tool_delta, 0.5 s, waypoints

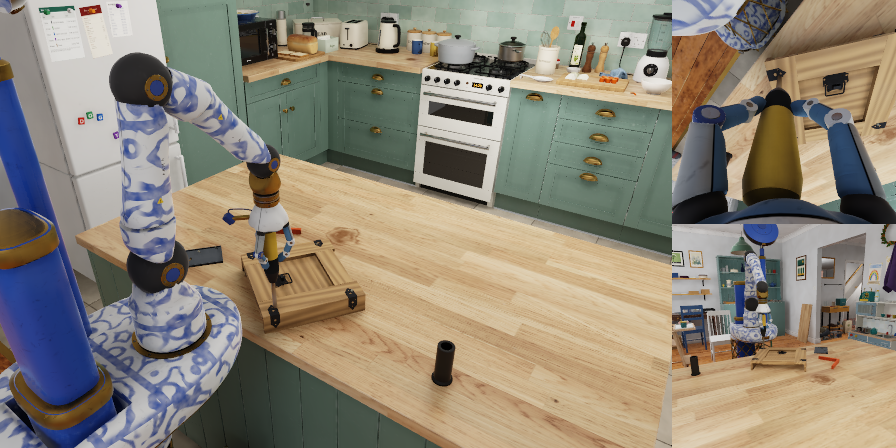R -157 662 1014, 1 100 1, 36 -1 93, 29, tips 0 -31 146, 16 7 146, -17 8 146. Base. Camera 868, 0 49 87, 100 0 0

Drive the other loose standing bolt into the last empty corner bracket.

R500501502500500500485t500535482i472478476m530476474 B500500500
